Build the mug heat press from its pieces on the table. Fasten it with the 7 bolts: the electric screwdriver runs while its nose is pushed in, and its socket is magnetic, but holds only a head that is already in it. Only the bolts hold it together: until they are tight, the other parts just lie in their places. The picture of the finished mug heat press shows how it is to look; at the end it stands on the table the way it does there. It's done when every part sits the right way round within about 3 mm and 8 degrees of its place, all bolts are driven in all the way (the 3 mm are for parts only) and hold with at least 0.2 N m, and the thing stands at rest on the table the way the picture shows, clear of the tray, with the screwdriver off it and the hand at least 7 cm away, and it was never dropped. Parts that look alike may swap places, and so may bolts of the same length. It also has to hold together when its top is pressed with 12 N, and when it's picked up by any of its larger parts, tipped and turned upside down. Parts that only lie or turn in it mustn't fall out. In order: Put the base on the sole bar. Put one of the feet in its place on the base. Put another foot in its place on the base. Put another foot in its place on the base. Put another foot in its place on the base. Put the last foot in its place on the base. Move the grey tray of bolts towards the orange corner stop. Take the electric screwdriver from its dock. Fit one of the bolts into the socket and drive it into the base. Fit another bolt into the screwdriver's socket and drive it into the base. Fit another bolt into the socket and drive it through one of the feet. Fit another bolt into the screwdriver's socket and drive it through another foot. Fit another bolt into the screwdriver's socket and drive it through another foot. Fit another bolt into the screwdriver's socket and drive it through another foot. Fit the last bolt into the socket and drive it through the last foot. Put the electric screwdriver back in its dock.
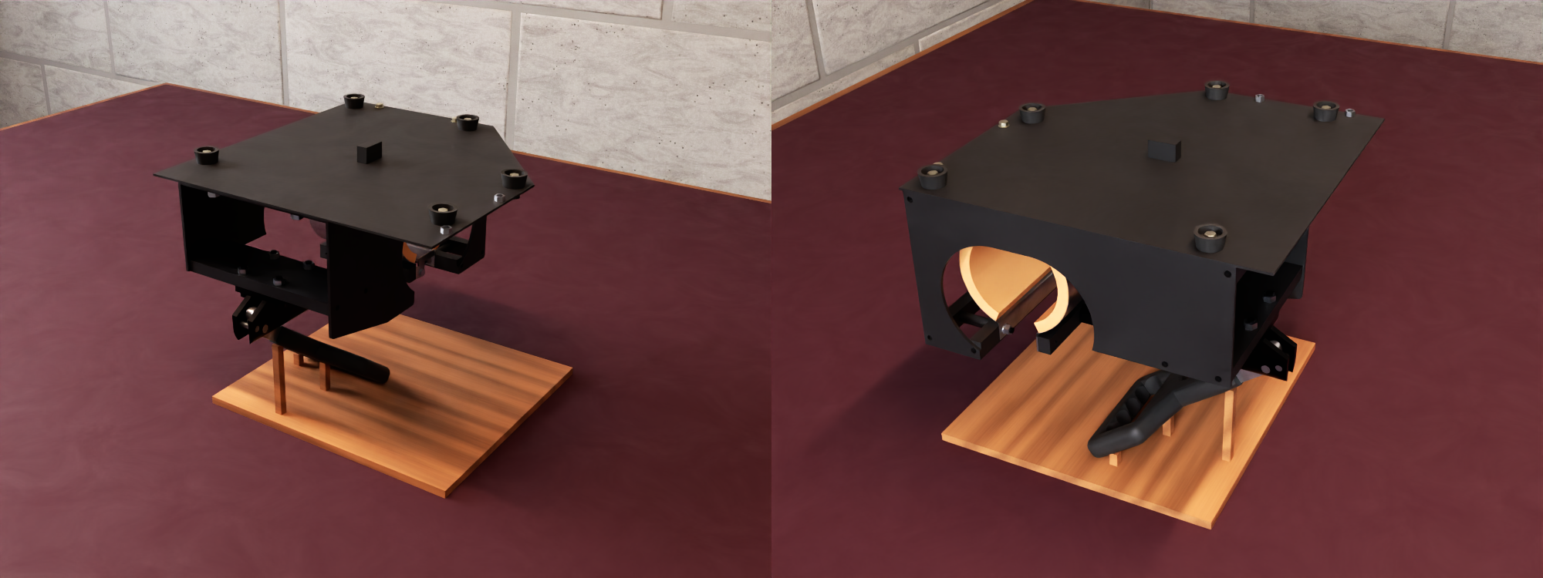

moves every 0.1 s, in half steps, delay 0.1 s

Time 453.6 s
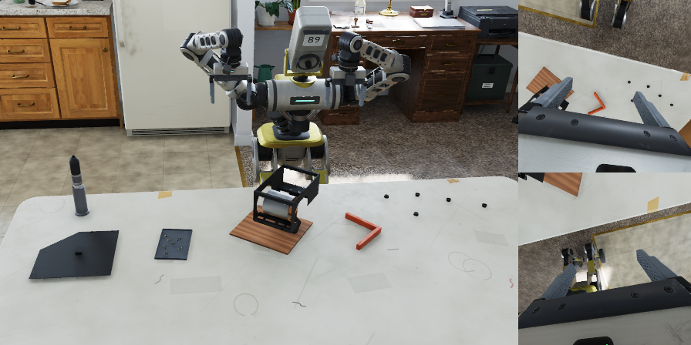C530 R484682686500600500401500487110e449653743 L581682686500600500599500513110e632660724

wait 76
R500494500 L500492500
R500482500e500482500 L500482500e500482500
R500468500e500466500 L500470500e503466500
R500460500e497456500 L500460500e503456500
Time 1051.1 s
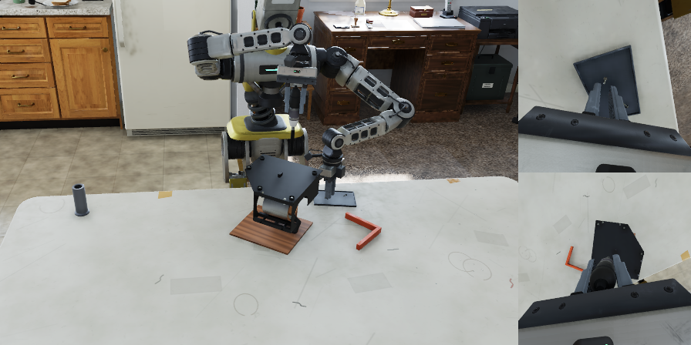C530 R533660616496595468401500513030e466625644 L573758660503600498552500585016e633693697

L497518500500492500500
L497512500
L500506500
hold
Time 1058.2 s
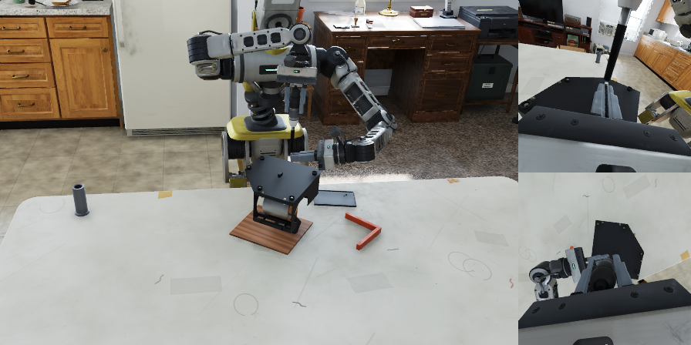C530 R533660616496595468401500514030e466625644 L533698619403520513514500599002e614697678

L500482500
L498484499
L497482500499500504500
L497484500503500515500
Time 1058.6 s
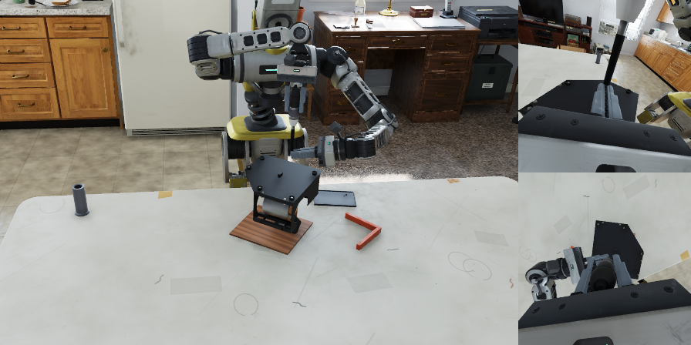C530 R533660616496594467401500514030e466624644 L533695619403521513514500599002e614696678

L497486500504500527500
L497488497504500529500
L498492499502500525500
L497494500503500515500e495508503
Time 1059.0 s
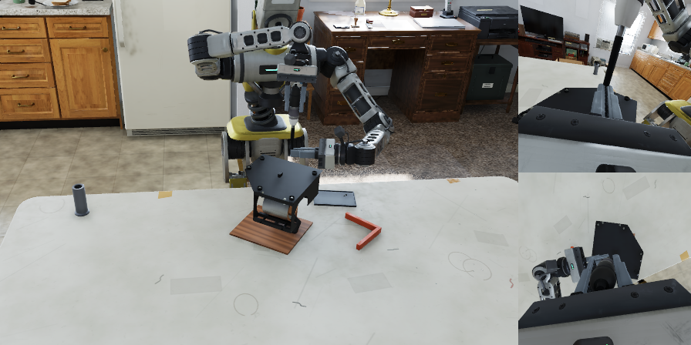C530 R533659616495594467401500513030e466624644 L533694619401505514514500599003e612699679

hold
L500500500
L503506500
hold
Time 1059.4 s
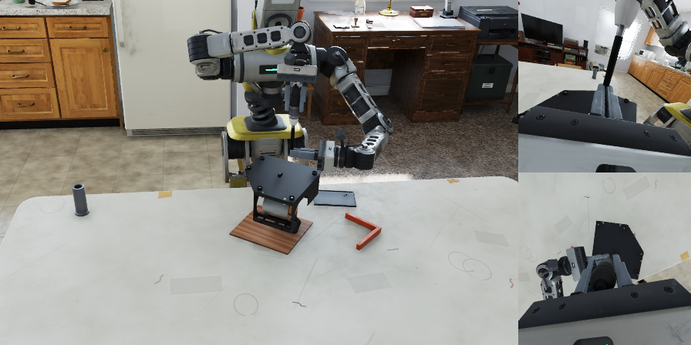C530 R533659616496594467401500513030e466624644 L532694619401500514514500599003e611700679

hold
L500498500499500502500
hold
hold
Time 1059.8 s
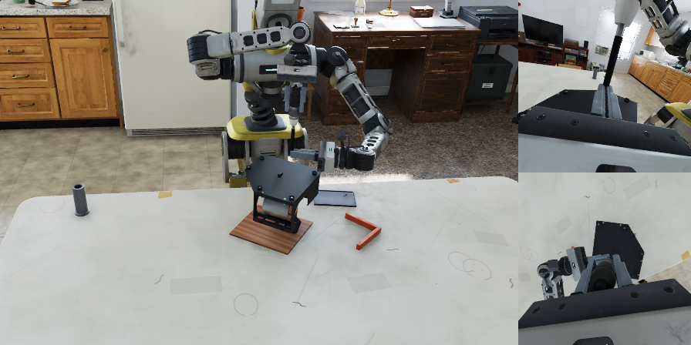C530 R533660616496594467401501514030e466624644 L533695619401500514514500599002e611701679

hold
hold
hold
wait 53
L500498500500500500515
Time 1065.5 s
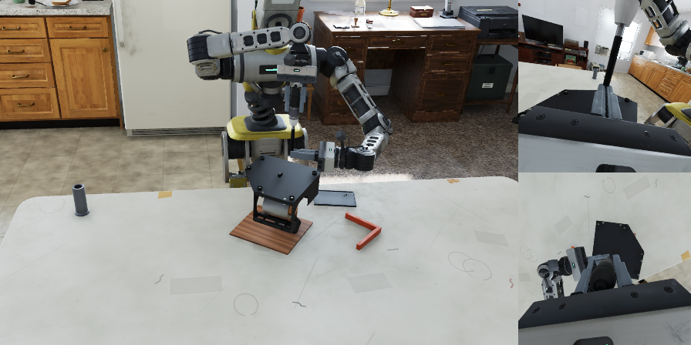C530 R533660616496594467401501514030e466624644 L532695619401500514514500599002e611701679

hold
L502502501
hold
hold
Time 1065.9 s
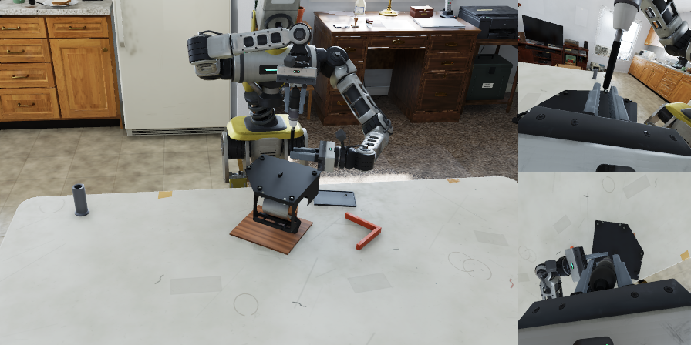C530 R533660616496595468401500514030e466625644 L533694619401500514514500599017e611701679

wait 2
L506500500
L513500498
R497500503 L529498493500496503500
R494502508500498500500 L545496491499490507500
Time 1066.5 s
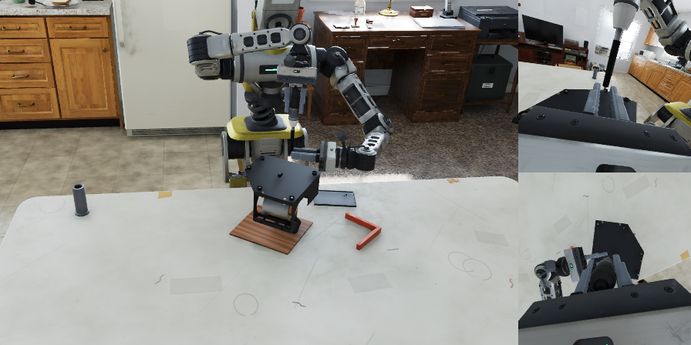C530 R533660616496595468401500513030e466625644 L534694619401500514514500599017e611701679

R485508521500494500500 L545484496496472523500
R473514535500490500500 L534468503496450541500
R459518552500484500500 L534464516507448548500
R447524566501482498500 L539468528524460543500
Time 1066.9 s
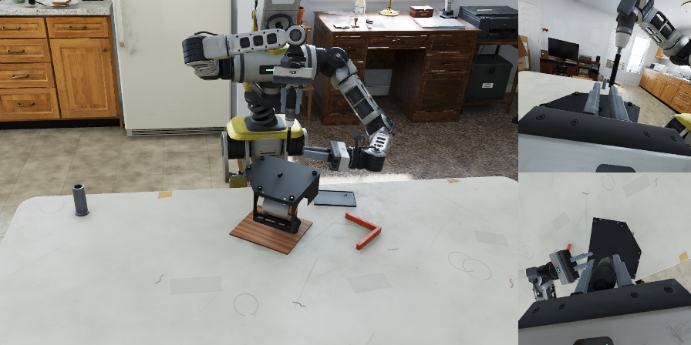C530 R530663620497594467400500509030e461626644 L542691618402484494493502600017e616707691

R444528570501482498500e428508510 L544486545550484521500
R446528570502482501500 L545506559575506495500
R456526562502484501500 L548518567588514483500
R463524547502486501500 L551522567591512480500
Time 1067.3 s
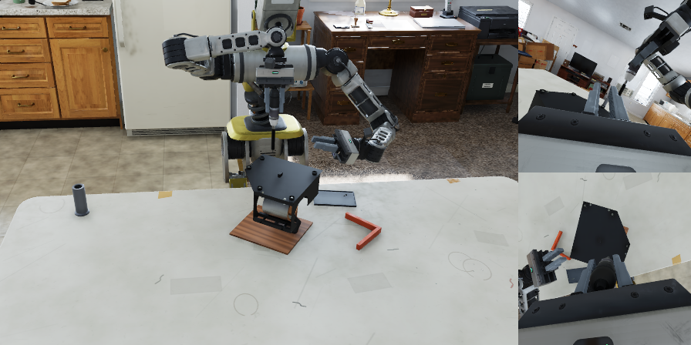C530 R518668634502594467400501496030e446628645 L551688627407477471479467592017e628708710

R473524532502490501500 L552522565593504479500
R483522520502494501500 L554524566595496478500
R492516509 L552530565593488479500
R497506503 L548534561592482478500
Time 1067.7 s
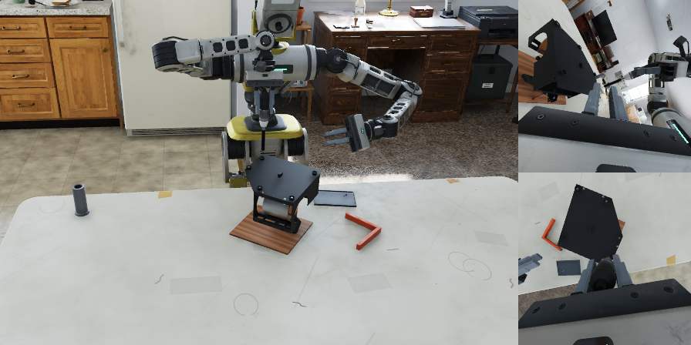C530 R512674642504595468401501488030e439631646 L562693641406513470473419552017e645682723

L544542556589474478500
L543550552587468477500
L538556545583460476500
L533558538580454473500
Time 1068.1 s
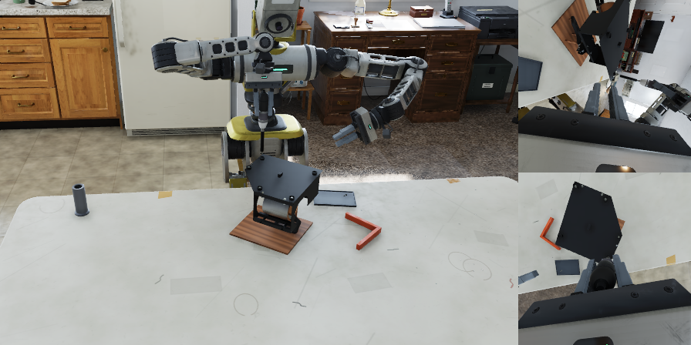C530 R512675642504595468401500488030e439631646 L572702654416547473455412486017e649664733

L528564532576448472500
L525570526570442473497
L520576520563438472500
L518578513557436470500
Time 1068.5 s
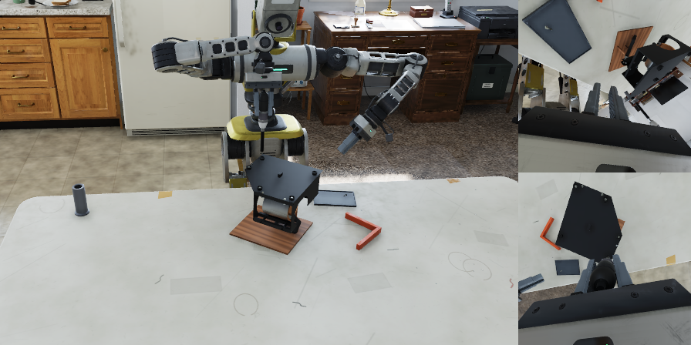C530 R512675642504595468401500488030e439631646 L578716661437575480458445427014e649663734

L516582509554430467500
L514588509548424465497
L514590509539422463507
L515586510531426463500
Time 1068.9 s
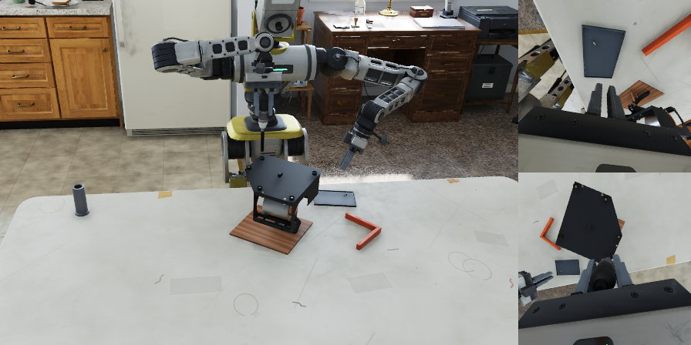C530 R512675642504595468401500488030e439631646 L582733663465593489496487401011e648674724

L516578509523436467500
L515572504515448473500e476546467
L510560503510466482500
L506542502505482491500
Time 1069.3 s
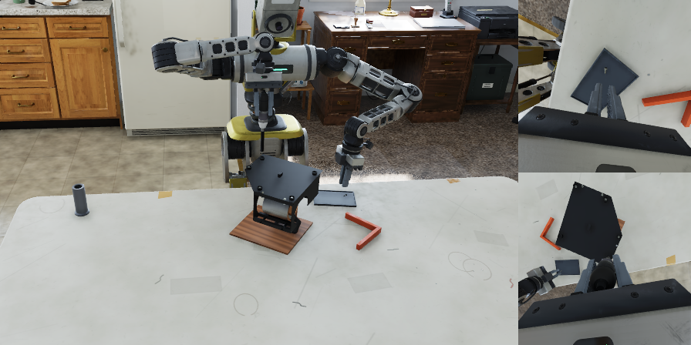C530 R512674642504595468401500488030e439631646 L585751665492600496541500409011e642687715

L503524503501492496500
L502510501
hold
hold
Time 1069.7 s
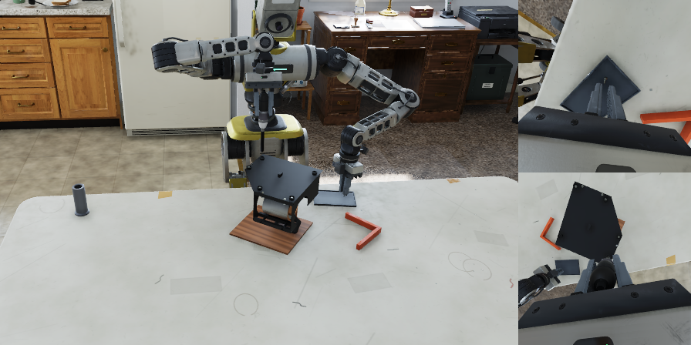C530 R512675642504595468401500488030e439631646 L586757665497600498549500413011e641690714

hold
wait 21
R500504500 L500506500500504500500
R504514498 L500514500500512500500
R506518500 L499520502500514500500
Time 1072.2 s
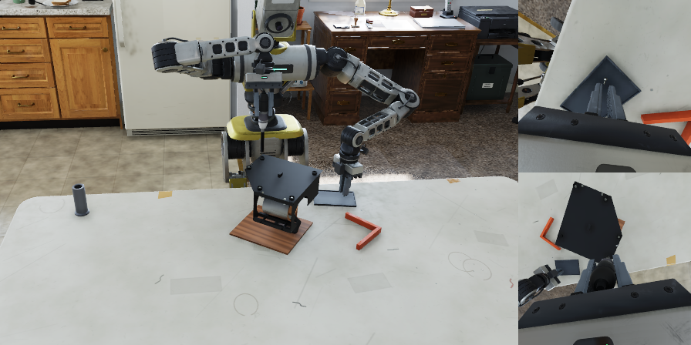C530 R512675642504595468401500488030e439631646 L586758665497600498546500411011e641690714

R504514501 L500520500500508500500
R503510500 L500514500500504500500
R502510501 L502508501
L502504501
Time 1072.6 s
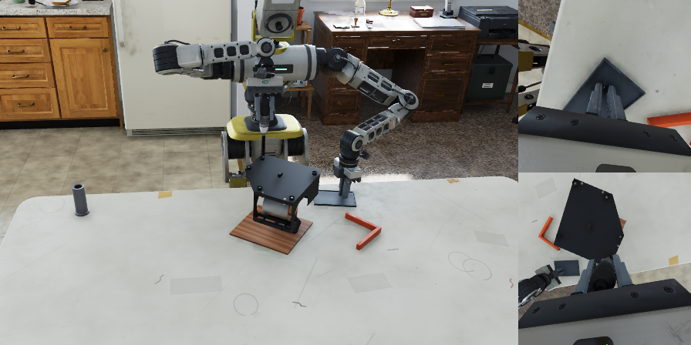C530 R513678642504595468401500488030e440633645 L586761666497600498541500409011e640691714

R500506500
L502504501500500500489
hold
hold
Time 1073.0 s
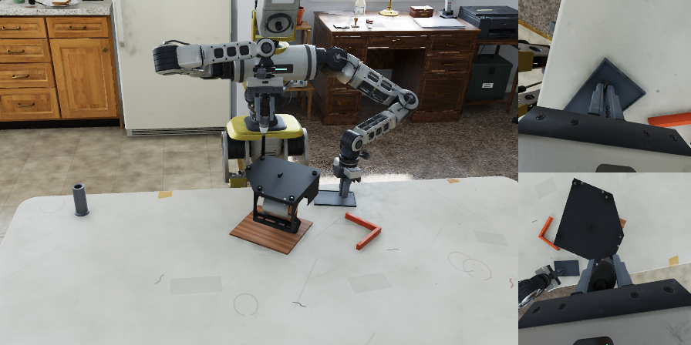C530 R513679642504595468401500488030e440633645 L585761666497600498541499409002e640691714

L501504498
hold
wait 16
R499506502
R497506500
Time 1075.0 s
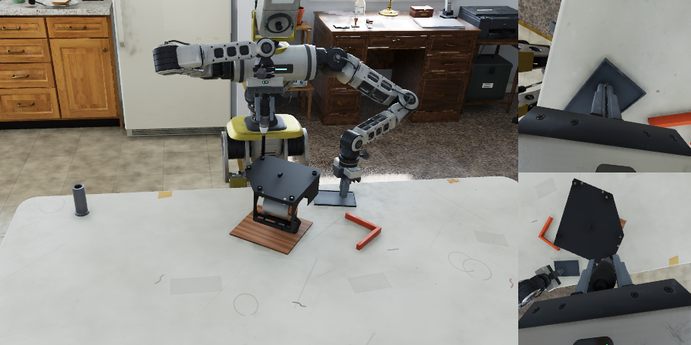C530 R513679642504595468401500488030e440633645 L586761666497600498541500409002e640691714

R496506502
R493506502
R492506504
R490506502
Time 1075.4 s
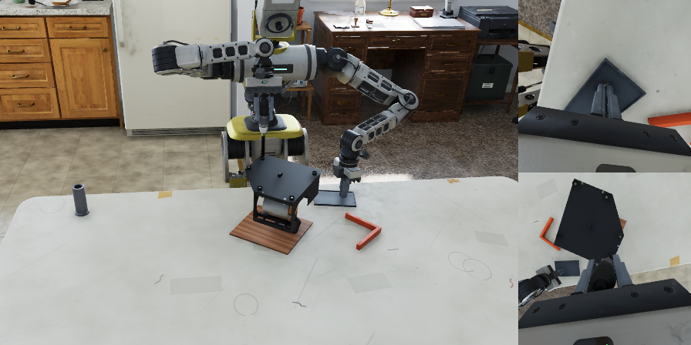C530 R512679642506594467401502488030e439633645 L586761666497600498541500409002e640691714

R490506502
R489506504
hold
R500502500
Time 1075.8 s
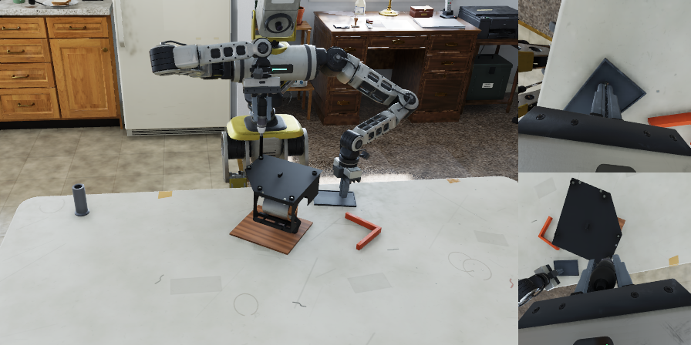C530 R510679643505594468401501488030e438634646 L586761666497600498541500409002e640691714

R505500497
R507500498
R507500498
R508500496
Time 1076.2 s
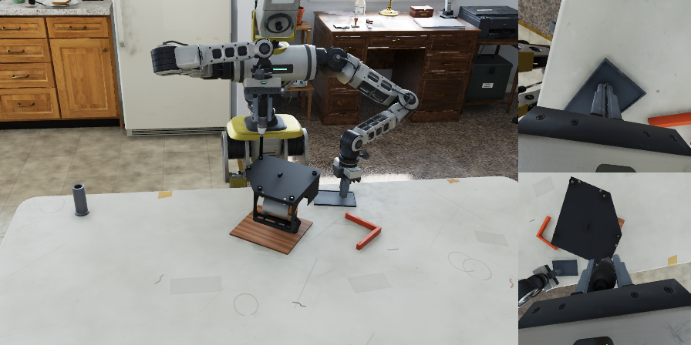C530 R511679643504595468401500488030e439633645 L586761666497600498541500409002e640691714

hold
R503498500
hold
hold
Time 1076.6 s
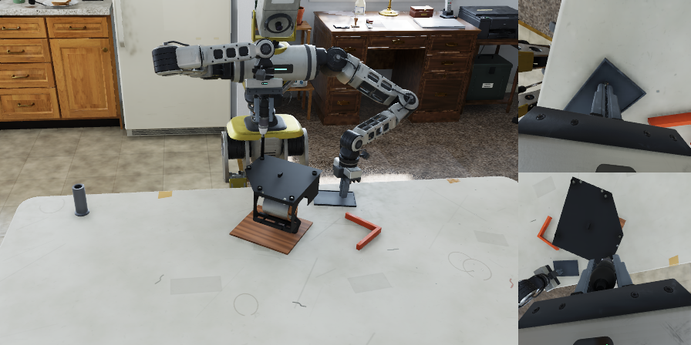C530 R512679642504595468401500488030e440633645 L586761666497600498541500409002e640691714

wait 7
R501502498
R500504497
R498506499
R498506499
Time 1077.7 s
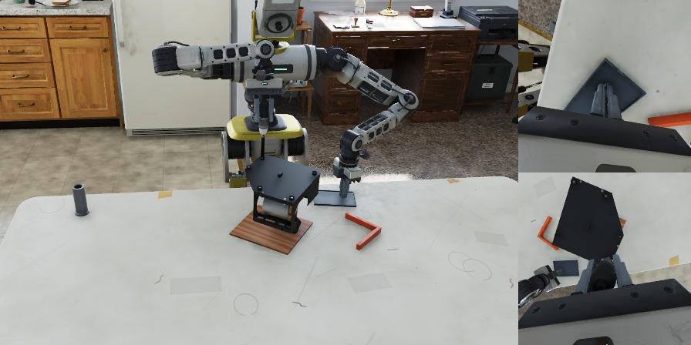C530 R512680642504595468401500488030e440634645 L586761666497600498541500409002e640691714

R500508500
hold
R499504502
R499504504
